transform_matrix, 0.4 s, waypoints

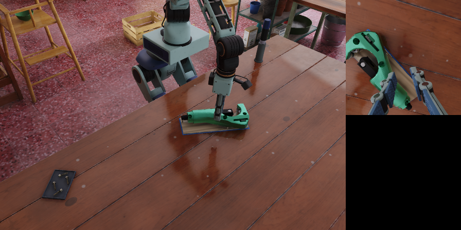R 522 -226 126, -3 1 -100, 52 -85 -3, 32. Base. Camera 1044 -909 880, -56 48 -68, 66 76 0
matrix: 0.854 0.520 -0.035 0.522 0.520 -0.854 0.009 -0.226 -0.025 -0.026 -0.999 0.126; gripper: 0.032
base: 0.000 0.000 0.000

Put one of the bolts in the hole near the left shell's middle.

matrix: 0.853 0.520 -0.035 0.522 0.521 -0.854 0.010 -0.226 -0.025 -0.026 -0.999 0.126
base: 0.000 -0.053 0.000
